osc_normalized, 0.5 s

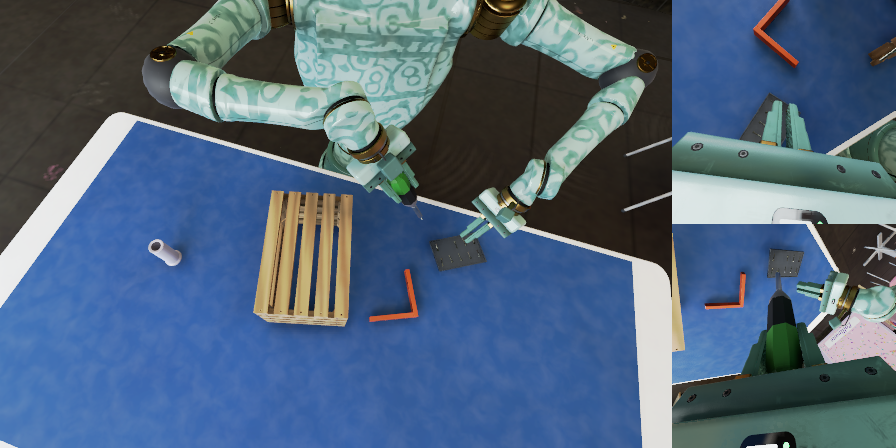R 448 53 363, 16 59 -79, -60 70 40, 34. L 459 258 164, 30 -45 -84, -82 -57 0, 7. Base. Camera 766 -80 910, -40 0 -92, -4 100 2

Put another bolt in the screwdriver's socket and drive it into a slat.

[-0.185, -0.255, 0.097, -0.304, -0.055, 0.017, 0.56, 0.022, 0.027, -0.175, 0.166, 0.162, 0.522, 0.84, 0.000, 0.000, 0.000]
